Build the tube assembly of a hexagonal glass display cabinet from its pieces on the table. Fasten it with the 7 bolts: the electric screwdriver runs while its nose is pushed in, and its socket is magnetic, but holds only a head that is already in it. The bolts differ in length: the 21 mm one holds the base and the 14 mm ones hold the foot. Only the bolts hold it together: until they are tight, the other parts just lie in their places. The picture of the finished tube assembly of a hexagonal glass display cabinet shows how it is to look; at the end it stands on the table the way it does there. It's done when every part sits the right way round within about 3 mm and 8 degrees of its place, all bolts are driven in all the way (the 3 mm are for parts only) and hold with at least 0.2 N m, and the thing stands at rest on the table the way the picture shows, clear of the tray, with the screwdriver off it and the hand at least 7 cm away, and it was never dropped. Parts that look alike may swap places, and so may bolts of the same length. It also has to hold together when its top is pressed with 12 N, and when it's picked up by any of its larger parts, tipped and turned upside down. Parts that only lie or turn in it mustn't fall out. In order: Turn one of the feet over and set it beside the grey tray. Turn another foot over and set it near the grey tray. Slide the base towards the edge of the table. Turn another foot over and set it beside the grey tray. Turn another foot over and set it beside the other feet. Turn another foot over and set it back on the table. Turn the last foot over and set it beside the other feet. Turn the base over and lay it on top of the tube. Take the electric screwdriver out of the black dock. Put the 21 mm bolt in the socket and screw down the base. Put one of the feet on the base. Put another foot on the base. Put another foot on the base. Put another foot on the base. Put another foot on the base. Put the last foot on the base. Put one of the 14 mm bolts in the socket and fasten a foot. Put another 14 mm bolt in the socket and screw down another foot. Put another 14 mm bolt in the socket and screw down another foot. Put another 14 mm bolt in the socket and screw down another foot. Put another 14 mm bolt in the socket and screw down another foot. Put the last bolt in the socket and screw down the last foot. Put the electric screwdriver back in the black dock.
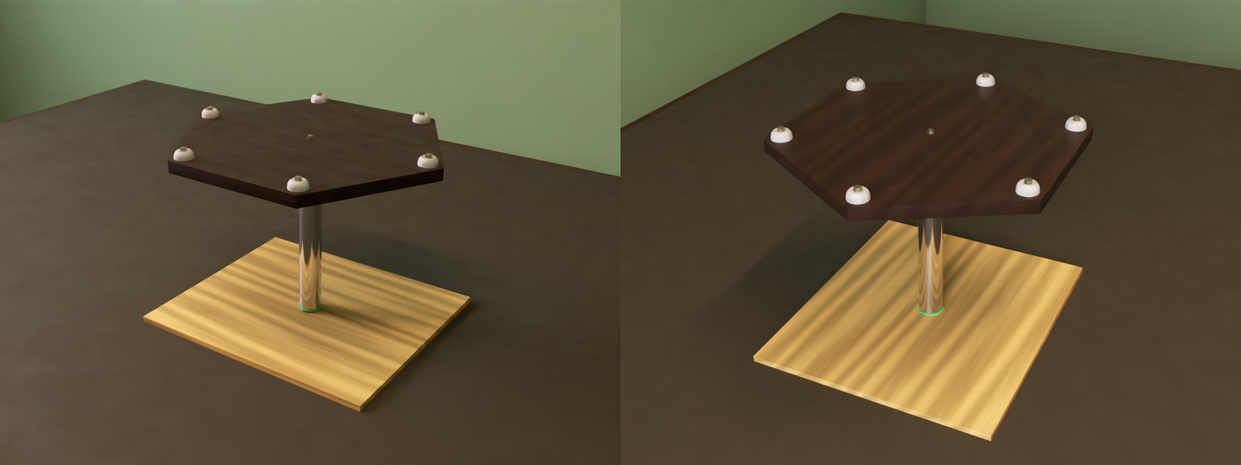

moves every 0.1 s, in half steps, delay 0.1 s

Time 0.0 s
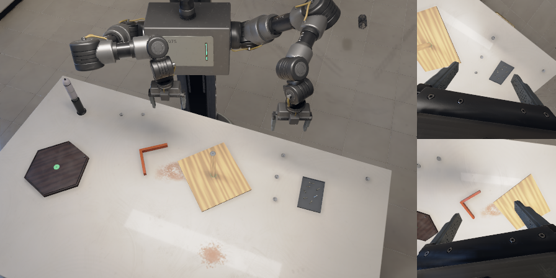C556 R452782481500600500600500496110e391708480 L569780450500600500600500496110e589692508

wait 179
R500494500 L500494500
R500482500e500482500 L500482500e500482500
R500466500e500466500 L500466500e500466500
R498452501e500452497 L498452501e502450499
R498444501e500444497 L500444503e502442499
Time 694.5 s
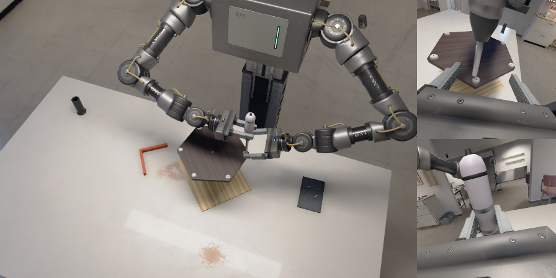C556 R534760433595500468468499405034e421751497 L529791440410538521523500597100e651741424

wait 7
R498500504
R497502505
R498502507
R498502507
R499502506
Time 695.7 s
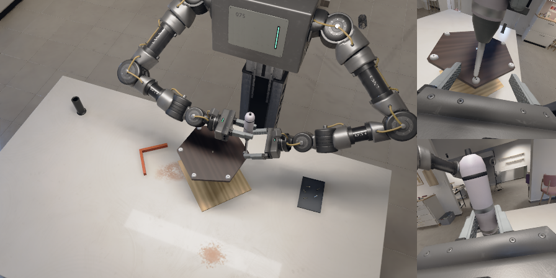C556 R534761434595500468468499405034e420752498 L529791440410538521523500597100e651741425

Re497494497
hold
R500500500
hold
R498502501
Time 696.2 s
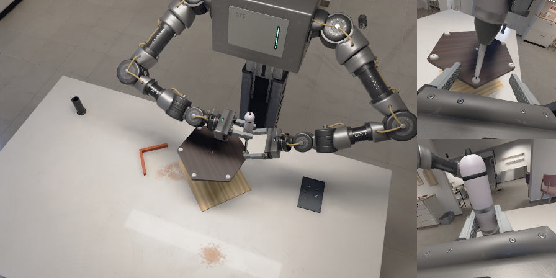C556 R534762434595500468468499405034e420751498 L529791440410538521523500597100e651741424

R500502503
hold
R501502502
R501502502
hold
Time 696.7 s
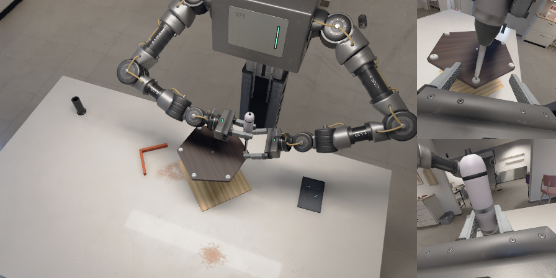C556 R534762434595500468468499405034e420751498 L529791440410538521523500597100e651741424

hold
hold
hold
hold
hold
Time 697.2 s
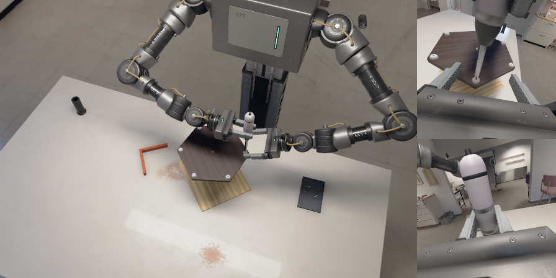C556 R534762435595500468468499405034e420751498 L529791440410538521523500597100e651741424

hold
hold
hold
hold
hold
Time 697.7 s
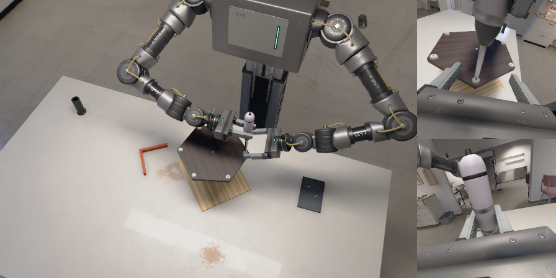C556 R534762435595500468468499405034e420751498 L529791440410538521523500597100e651741424

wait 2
R500498500
R500494500
hold
R498496501
R500498503
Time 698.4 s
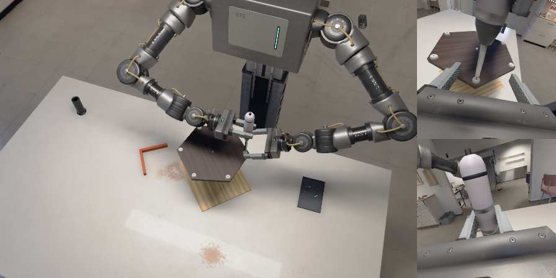C556 R534762434595500468468499405034e420751498 L529791440410538521523500597100e651741424

R501500502
hold
R500502500
R500504500
hold
